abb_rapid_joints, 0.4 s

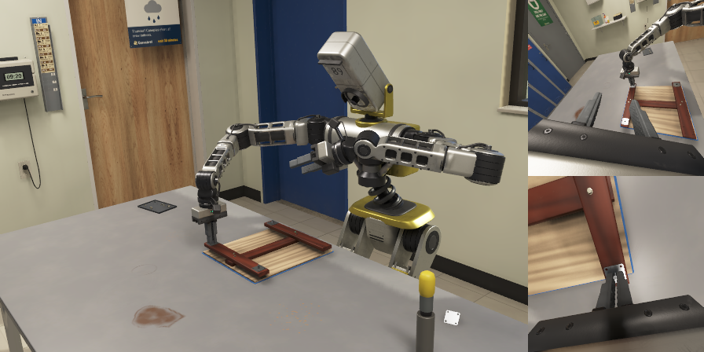R joints 85 56 -103 87 -91 73 -54, 478 -329 807, 0 1 -100, 100 -8 0, 6. L joints 99 61 -84 123 -65 32 -47, 421 49 1115, 31 -87 -37, -87 -10 -49, 50. Torso joints 364. Base. Camera 1451 1092 1529, -62 -73 -29, -75 66 -5
T_ROB_R: MoveAbsJ [85.3,55.8,-102.7,86.6,-91.2,73.0,-54.3], vmax, fine, tool0;
T_ROB_R: g_MoveTo 5.7;
T_ROB_L: MoveAbsJ [98.5,61.4,-83.8,122.9,-65.3,32.1,-46.7], vmax, fine, tool0;
T_ROB_L: g_MoveTo 49.9;
Set_torso [364.2];
Set_base [0.0,0.0,0.0];

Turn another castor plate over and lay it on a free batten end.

T_ROB_R: MoveAbsJ [85.2,55.6,-102.8,86.1,-91.0,73.3,-54.6], vmax, fine, tool0;
T_ROB_R: g_MoveTo 29.7;
T_ROB_L: MoveAbsJ [98.5,61.4,-83.8,122.8,-65.2,32.2,-46.7], vmax, fine, tool0;
Set_base [-0.1,0.0,0.0];
